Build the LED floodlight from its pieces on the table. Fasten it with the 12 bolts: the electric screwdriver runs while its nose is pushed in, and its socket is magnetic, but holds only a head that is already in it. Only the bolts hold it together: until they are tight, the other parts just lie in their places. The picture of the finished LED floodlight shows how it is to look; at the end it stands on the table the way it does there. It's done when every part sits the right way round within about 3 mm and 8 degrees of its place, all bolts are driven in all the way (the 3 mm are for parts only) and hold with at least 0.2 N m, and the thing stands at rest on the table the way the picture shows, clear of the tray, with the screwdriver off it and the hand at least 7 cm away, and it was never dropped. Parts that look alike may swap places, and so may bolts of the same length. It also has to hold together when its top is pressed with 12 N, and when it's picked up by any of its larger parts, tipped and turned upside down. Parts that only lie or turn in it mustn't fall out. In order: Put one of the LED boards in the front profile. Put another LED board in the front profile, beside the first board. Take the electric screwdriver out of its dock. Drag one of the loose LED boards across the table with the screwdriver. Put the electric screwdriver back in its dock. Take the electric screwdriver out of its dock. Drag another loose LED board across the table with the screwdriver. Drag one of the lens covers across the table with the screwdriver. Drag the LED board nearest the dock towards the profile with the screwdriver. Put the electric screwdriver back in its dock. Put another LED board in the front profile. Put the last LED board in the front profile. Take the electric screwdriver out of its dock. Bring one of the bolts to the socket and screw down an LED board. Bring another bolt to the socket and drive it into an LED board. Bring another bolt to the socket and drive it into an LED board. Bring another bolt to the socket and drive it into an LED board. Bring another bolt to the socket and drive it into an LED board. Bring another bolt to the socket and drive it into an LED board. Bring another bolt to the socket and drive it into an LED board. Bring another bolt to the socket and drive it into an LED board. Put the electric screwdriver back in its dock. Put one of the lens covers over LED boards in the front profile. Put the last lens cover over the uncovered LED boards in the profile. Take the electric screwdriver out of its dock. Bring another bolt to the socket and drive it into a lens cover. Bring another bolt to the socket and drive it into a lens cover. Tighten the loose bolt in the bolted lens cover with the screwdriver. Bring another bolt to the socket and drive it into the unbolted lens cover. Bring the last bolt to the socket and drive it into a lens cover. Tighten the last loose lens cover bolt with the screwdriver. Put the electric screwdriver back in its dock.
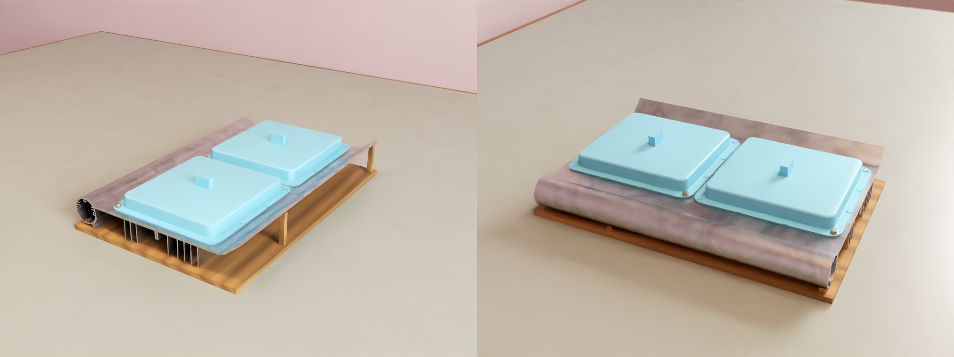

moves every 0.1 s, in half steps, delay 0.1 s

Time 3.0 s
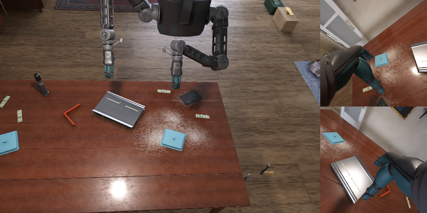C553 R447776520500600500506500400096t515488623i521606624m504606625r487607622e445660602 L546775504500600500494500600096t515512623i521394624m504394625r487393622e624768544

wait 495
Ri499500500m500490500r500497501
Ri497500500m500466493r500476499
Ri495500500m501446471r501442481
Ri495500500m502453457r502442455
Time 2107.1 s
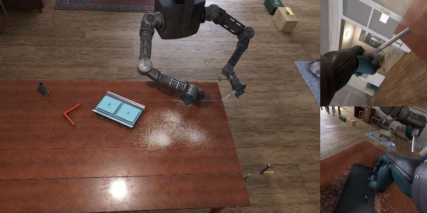C553 R600845531492597523595500531003t517534606i518560608m506543574r490540566e499779535 L677825520556572459497551586000t536440604i519466573m505467572r491470566e693775637

R495458478467500489500
R497470486476500490500 Lr500489486
hold
Lm500491484
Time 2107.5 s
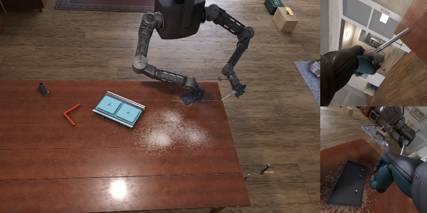C553 R599836525500600500595500531003t517534606i518560608m506543574r490540566e490773534 L677825520556572459497551586000t536440604i519466573m505467572r491470566e693774637

Li501490485
R500500500
hold
hold
hold
hold
hold
Lr499490486
hold
hold
hold
Lm501491485
hold
hold
hold
hold
hold
Lm500491484
hold
hold
hold
hold
hold
hold
Lm499491485
hold
hold
hold
hold
hold
hold
Lm500491485
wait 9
Lm501491484
hold
hold
hold
R502488499
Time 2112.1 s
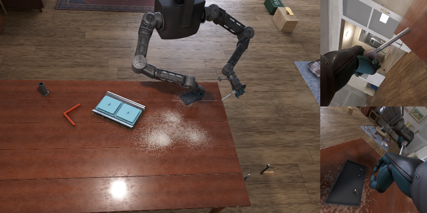C553 R599836525500600500595500531003t517534606i518560608m506543574r490540566e490773534 L677825520556572459497551586000t536440604i519466573m506467572r491470566e693774637

R502474499 Lr499489486
R504488498510506501500
R504520498523516505500 Lm500490485
R505554502533524507500
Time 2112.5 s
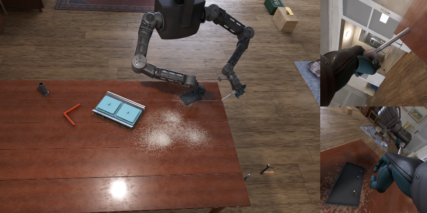C553 R599833525500600503596500529003t517534606i518560608m506543574r490540566e491773533 L677825520556572459497551586000t536440604i519466573m506467572r491470566e693774637

R504572507536526508500e523536513
R501568506526520506500
R499548503
R498524501503502501500
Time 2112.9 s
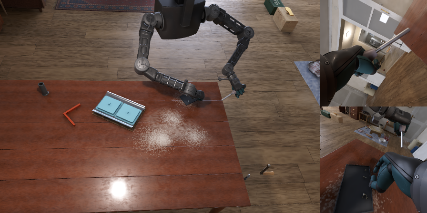C553 R600846527496596526599500513003t517534606i518560608m506543574r490540566e495779536 L677825520556572459497551586000t536440604i519466573m506467572r491470566e693775637

R500508500
Lm499491484
hold
R500500500
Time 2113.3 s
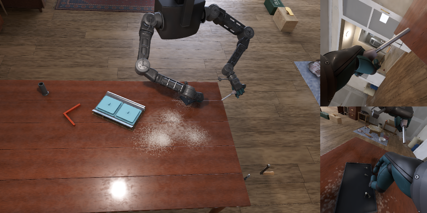C553 R599849527496596527599500512003t517534606i518560608m506543574r490540566e496781536 L677825520556572459497551586000t536440604i519466573m505467572r491470566e693775637

hold
hold
hold
hold
hold
Lm500490485
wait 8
Lm501491485
hold
hold
hold
hold
hold
hold
Lm500491485
hold
hold
hold
hold
hold
Lm499491484
hold
hold
hold
Lr499489487
hold
hold
Lm500490485
R499506510
R500512525
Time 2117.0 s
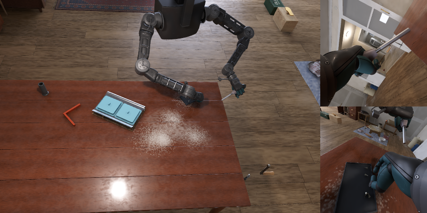C553 R599850528496596527599500512003t517534606i518560608m506543574r490540566e495781537 L677825520556572459497551586000t536440604i519466573m505467572r491470567e693774637

R500518530 Li502490485
R501518522
R499518512
R497518504
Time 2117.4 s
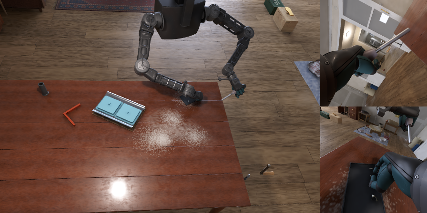C553 R599853533496596527599500512003t517534606i518560608m506543574r490540566e495783538 L677825520556572459497551586000t536440604i520466573m505467572r491470567e693774637

R498514501
hold
Rt500500501 Lm501491484
Li501490485
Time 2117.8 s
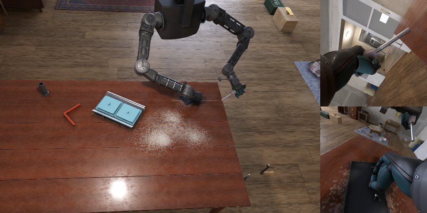C553 R599855533497596527599500512003t518534606i518560607m506543574r490540566e495784538 L677825520556572459497551586000t536440604i520466573m506467572r491470566e693774637

Rt500499501 Lr500489486
Ri500500501
hold
Rt500504501i500496501 Lm500491484
Ri500495500
Ri500495500 Lr499489486
Rt500502500i501495500
Ri501496500
